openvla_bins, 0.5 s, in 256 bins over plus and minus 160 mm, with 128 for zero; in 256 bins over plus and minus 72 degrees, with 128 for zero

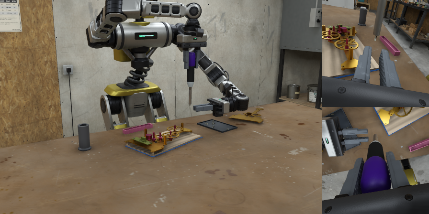R 120 -165 1323, 0 96 27, -88 13 -45, 34. L 151 6 1386, -95 12 -29, -31 -20 93, 14. Base. Camera 450, -1 -97 -25

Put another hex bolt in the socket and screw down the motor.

88 140 92 128 128 128 0 140 132 140 85 147 77 26 128 128 128
